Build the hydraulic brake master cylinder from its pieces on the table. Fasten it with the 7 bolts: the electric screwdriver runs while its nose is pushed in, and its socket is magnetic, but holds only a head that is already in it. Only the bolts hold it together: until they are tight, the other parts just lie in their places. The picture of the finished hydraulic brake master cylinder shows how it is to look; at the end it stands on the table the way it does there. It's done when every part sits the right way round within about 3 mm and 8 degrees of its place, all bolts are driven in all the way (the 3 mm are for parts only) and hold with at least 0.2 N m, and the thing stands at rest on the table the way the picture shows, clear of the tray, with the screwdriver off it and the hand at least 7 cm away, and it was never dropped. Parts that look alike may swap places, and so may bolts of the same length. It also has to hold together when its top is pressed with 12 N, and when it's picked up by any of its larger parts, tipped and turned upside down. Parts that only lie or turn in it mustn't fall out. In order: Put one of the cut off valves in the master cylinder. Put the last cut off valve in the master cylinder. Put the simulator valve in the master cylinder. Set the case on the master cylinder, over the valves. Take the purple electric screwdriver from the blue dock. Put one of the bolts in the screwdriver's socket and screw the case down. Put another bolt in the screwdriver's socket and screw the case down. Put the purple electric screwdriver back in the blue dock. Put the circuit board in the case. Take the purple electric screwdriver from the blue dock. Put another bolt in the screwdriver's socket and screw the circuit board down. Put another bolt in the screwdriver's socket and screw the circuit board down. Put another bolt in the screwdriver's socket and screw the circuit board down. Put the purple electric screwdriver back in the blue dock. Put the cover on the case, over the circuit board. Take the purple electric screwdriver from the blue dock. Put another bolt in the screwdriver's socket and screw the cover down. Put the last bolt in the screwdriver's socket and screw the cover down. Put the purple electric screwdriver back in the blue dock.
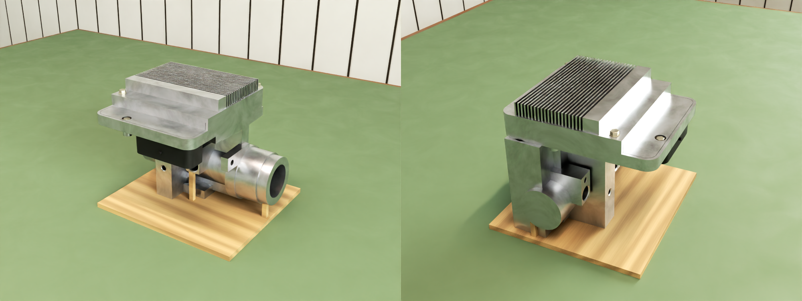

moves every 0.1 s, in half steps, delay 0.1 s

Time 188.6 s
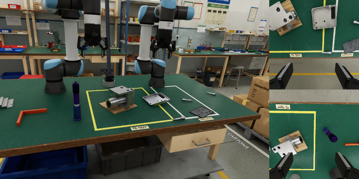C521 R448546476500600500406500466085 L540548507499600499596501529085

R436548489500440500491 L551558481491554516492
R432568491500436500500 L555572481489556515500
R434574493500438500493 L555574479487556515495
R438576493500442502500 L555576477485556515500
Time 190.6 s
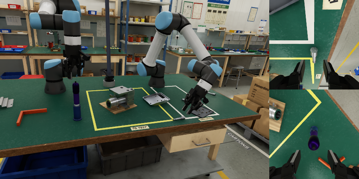C521 R426572473500600500455500411058 L582620489453587484532500405040

hold
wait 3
L500500500500500500496
L500508498
L498520498500500500496
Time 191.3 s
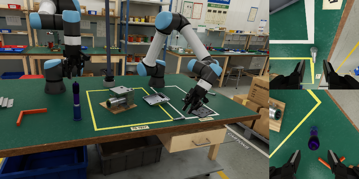C521 R426572473500600500455500411058 L582620489453587484532500405035

L496530500
L496532500500500500496
L496532498
L494530498
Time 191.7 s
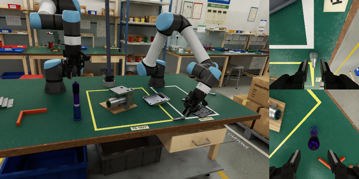C521 R426572473500600500455500411058 L582625489453587484532500405027

L496520500
hold
hold
hold
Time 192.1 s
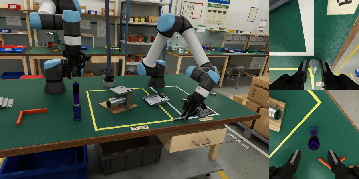C521 R426572473500600500455500411058 L581630488453587484532500405027

hold
L500500500500500500473
hold
hold
hold
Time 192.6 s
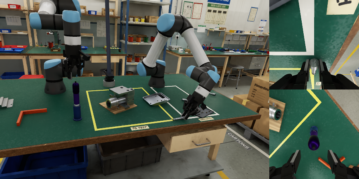C521 R426572473500600500455500411058 L581630488453587484532500405019

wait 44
L500492500
L500468500
L494444504502498498500
L475430515510496491500
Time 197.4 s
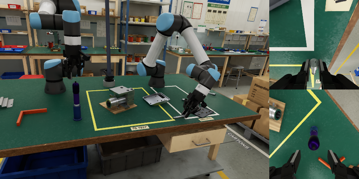C521 R426572473500600500455500411058 L581625488453587484532500405019

L455426526519494483500
L434434531527492475500
L422444534531490472500
L416450536534488468500
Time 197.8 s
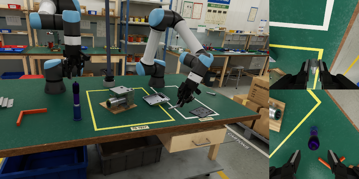C521 R426572473500600500455500411058 L570611494466594495538509408019

L416456538534488466500
L414460538534488466500
L416462538532488466500
L416462540530488463500
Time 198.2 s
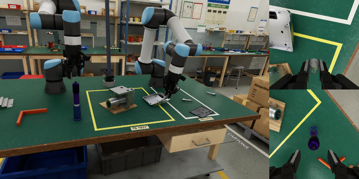C521 R426572473500600500455500411058 L552601502491598516551519416019

L416462542530488461500
L416460544530488461500
L416460542528488461500
L418460538526488461500
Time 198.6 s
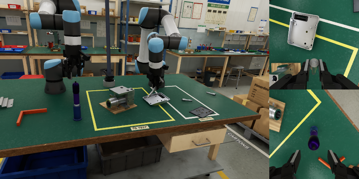C521 R426572473500600500455500411058 L533593511516592536564519425019

L420464534526488463500
L420464534526488463500
L424466534524490463500
L430470535522492463500
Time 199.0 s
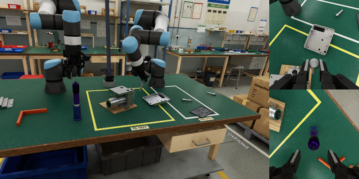C521 R426572473500600500455500411058 L516584519536577553574511434019

L432476533520494465500
L436486529520494467500
L445500523515494473500
L469522510511496485500
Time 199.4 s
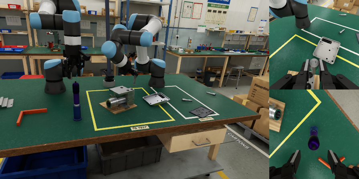C521 R426572473500600500455500411058 L502580526551559563578500438019

L490534501
R500500500 L498524498
hold
L500500500
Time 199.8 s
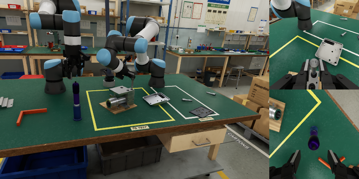C521 R426572473500600500455500411058 L499584526552554566579499439019

hold
hold
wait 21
L498504498
L498510496498498500500
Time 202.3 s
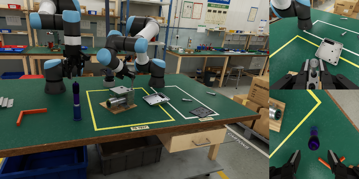C521 R426572473500600500455500411058 L499584526552554566579499439019

L498520496
L498524498
L500528502
L500526502
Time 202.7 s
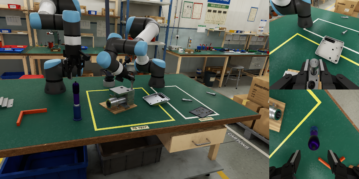C521 R426572473500600500455500411058 L499589526552555566579498439019

L500516500
L500506500
hold
hold
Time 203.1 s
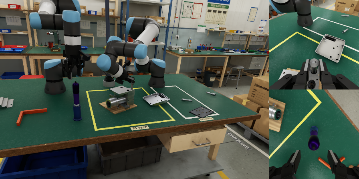C521 R426572473500600500455500411058 L499592526552555566579498439019

hold
hold
L500500500
L500502500
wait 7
L500502500
hold
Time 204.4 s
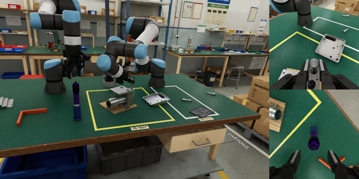C521 R426572473500600500455500411058 L499592526552555566579498439019

hold
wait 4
L500502500
L500506500
L500508500
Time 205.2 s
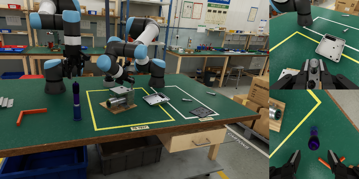C521 R426572473500600500455500411058 L499593526552555566579498439019

L498508500
L498506500
hold
hold
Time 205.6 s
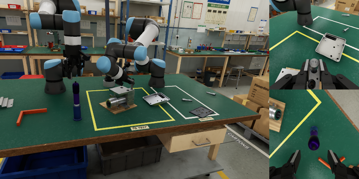C521 R426572473500600500455500411058 L499595526552555566579498439019

L500500500
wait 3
L500500500
L500504498
L500508496
L502510498
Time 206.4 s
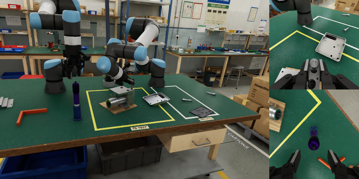C521 R426572473500600500455500411058 L499595526552555566579498439019

L502510500
L502510500
L500510500
L498510500
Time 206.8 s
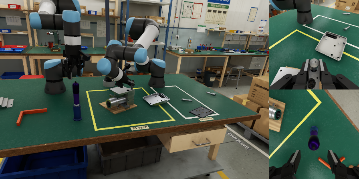C521 R426572473500600500455500411058 L499597526551555566580499439019

hold
L498506498
L500508498
L500512498
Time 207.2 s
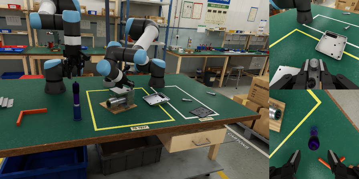C521 R426572473500600500455500411058 L498599526552555566579498439019

L502510498
L502504498
L502504500
L502506500
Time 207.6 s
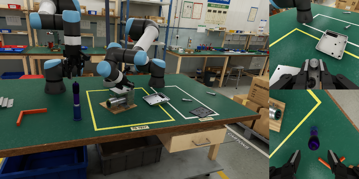C521 R426572473500600500455500411058 L499600526551555566580499439019

L500508500
L498508500
hold
L498504498
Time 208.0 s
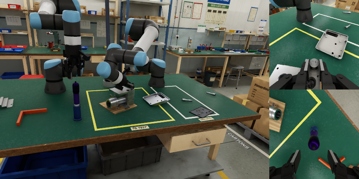C521 R426572473500600500455500411058 L499602526552555566579498439019

L498506496
hold
L500504496
L502504498
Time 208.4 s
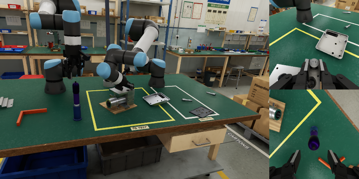C521 R426572473500600500455500411058 L499602526552554566579499439019

L502502498
L500502498
hold
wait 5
L500502498498500500514
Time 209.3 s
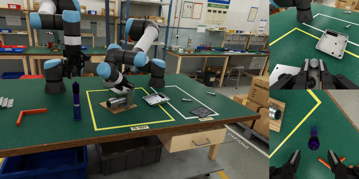C521 R426572473500600500455500411058 L499602526551554566579499439019

L500502498498500500513
hold
L500502500
hold
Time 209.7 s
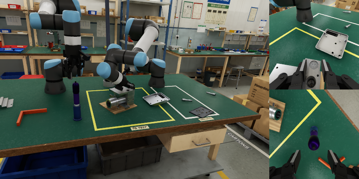C521 R426572473500600500455500411058 L499602526551555566579498439032

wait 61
L500500500
L496484494
L493460488
L508444490490490494500
L532442498481480485500
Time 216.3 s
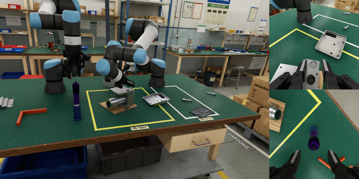C521 R426572473500600500455500411058 L498597524551556566580497440032

L560456511471468477500
R500500500 L577480522465460470504
L591494531464454468500
L590502537463454470497
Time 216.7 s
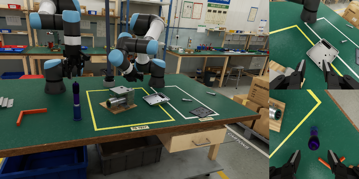C521 R426572473500600500455500411058 L512589527545561565589470467036

L594504537463454470500
L596506535465454470500
L596508535467452470500
L590510535469452470500
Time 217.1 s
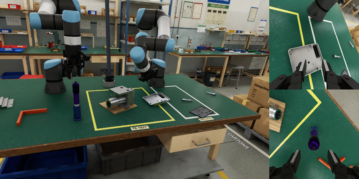C521 R426572473500600500455500411058 L533590535537568563584446510034

L590512535471450471500
L594512535471448471504
L594512535473448473500
L594510535475448473497
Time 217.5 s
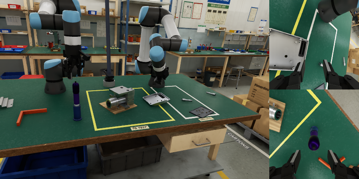C521 R426572473500600500455500411058 L554593543528574561558437552038

L590510533477446473500
L590508533479446473500
L592510535481444473500
L590510535483444473500
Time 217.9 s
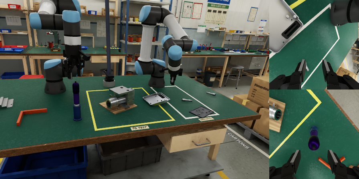C521 R426572473500600500455500411058 L574596551518580558517440578036

L590510535485442473500
L588510533487444475504
L592510533487442475500
L592506533489442475497
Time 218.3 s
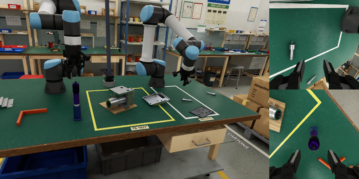C521 R426572473500600500455500411058 L594598559507583555469450581040

L596506535493440476500
L598510539495440478500
L594512537495440478500
L594512535497440478500
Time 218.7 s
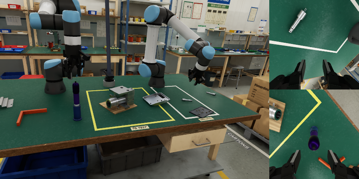C521 R426572473500600500455500411058 L615600567497586551428462559038

L594512535499440480500
L592512533501440480504
L594514533503438480500
L597514531505438482497
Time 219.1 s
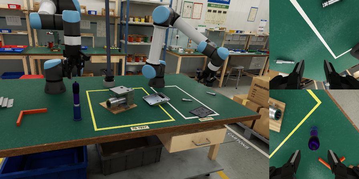C521 R426572473500600500455500411058 L635603575487587547405476518042

L597514531507440482500
L594514533509440484500
L596518537511438485500
L592522537511440485500
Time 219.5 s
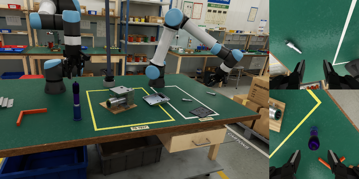C521 R426572473500600500455500411058 L656606582476587543405488471040

L580534534511446487500
L565550527510456491500
L539556518506474494500
L512550507502492496500
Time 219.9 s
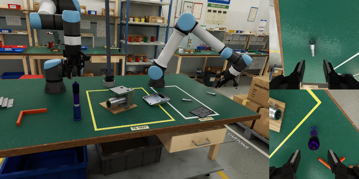C521 R426572473500600500455500411058 L673615589467586539422499437040

L500530502
hold
hold
hold
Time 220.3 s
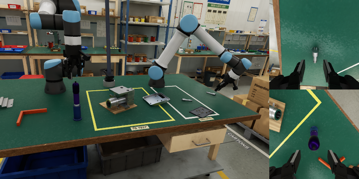C521 R426572473500600500455500411058 L673620590468586539423500436040

hold
hold
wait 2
L500502500500500500496
L498512500
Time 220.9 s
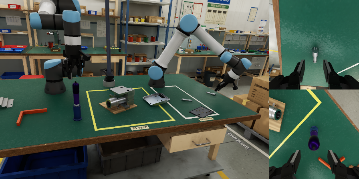C521 R426572473500600500455500411058 L673620590468586539423500436040

L496524502500500500496
L494530502
L494530502500500500496
L492530502
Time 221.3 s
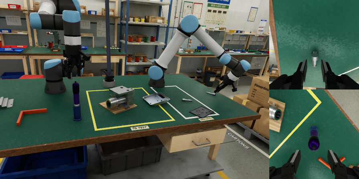C521 R426572473500600500455500411058 L672624590468586539423500436031

L492530504
L496520502
hold
L500500500
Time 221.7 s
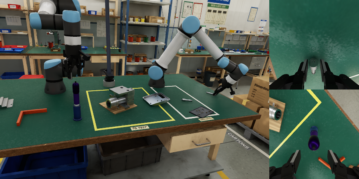C521 R426572473500600500455500411058 L671630590468586539423500436027

hold
hold
L500498500500500500473
hold
L500500500
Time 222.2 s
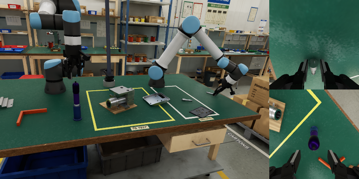C521 R426572473500600500455500411058 L671630591468586539423500436022

hold
hold
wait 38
L500496500
L500476500
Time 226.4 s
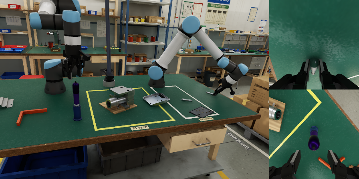C521 R426572473500600500455500411058 L671630590468586539423500436019

L496452498500502500500
L477436489496516504500
L451434481492532508500
L431446474490546509500
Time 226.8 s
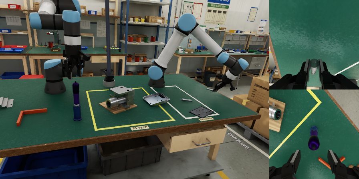C521 R426572473500600500455500411058 L667619589470587539418497443019

L420460468489556511500
L414468466491560514500
L408468465491562516500
L408472463491560516500
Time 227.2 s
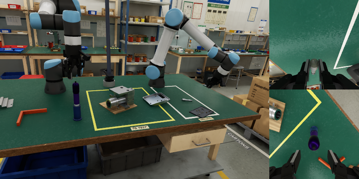C521 R426572473500600500455500411058 L649611582480588543402486483019

L410476463493560516500
L412478465497560518500
L412480467497562518500
L412482467499562518500
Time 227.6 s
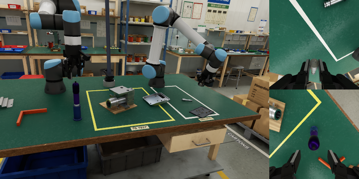C521 R426572473500600500455500411058 L629606574491588547408475530019

L412482467501560518500
L410482465503560520500
L408482463505560520500
L408482463507560520500
